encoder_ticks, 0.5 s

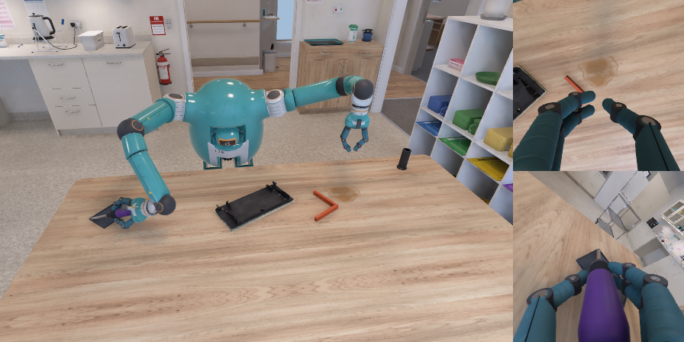R joints 119 53 -125 77 85 -109 -161, 506 -446 816, -35 -86 -38, -74 0 68, 25, tips 0 -20 144, 12 21 146, -12 21 146. L joints 101 108 -57 96 -73 103 92, 439 481 1000, 0 1 -100, 27 96 1, 10, tips 0 14 146, 12 -12 146, -12 -13 147. Torso joints 368. Base. Camera 1442 -44 1586, -83 12 -55, 14 99 0
3404,2648,620,2919,3015,810,217,25,0,-20,144,12,21,146,-12,21,146,3198,3281,1403,3141,1221,3224,3092,10,0,14,146,12,-12,146,-12,-13,147,368,0,0,2048

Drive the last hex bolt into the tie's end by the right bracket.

3407,2661,629,2933,3009,812,317,10,0,7,130,12,-1,137,-12,-1,138,3198,3282,1403,3142,1222,3224,3092,9,0,14,145,12,-13,146,-12,-12,147,368,0,0,2048
